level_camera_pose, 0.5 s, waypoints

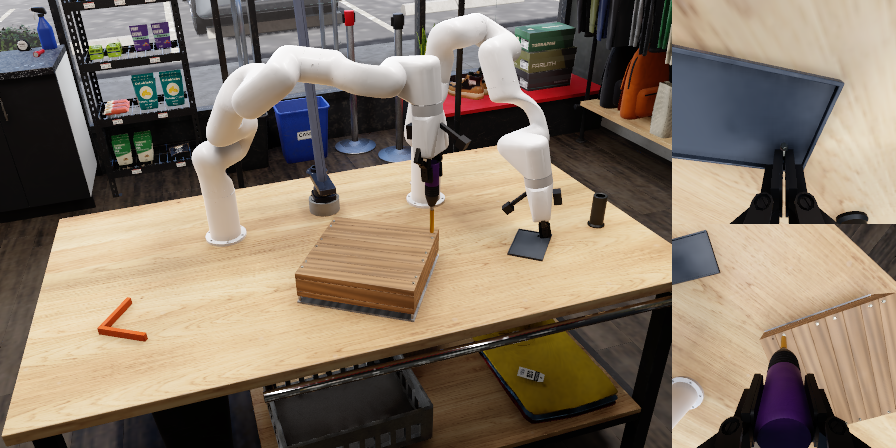R 202 655 1423, 7 100 -5, -63 0 -78, 36. L 545 915 1538, 20 98 -5, 25 0 97, 2. Camera 946, -3 49 87, 100 6 0
R550664606507600495437500422036 L636729635520598495525500597002

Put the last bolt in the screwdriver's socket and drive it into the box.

R550661606507600495437500422000 L636729635520598495525500597000
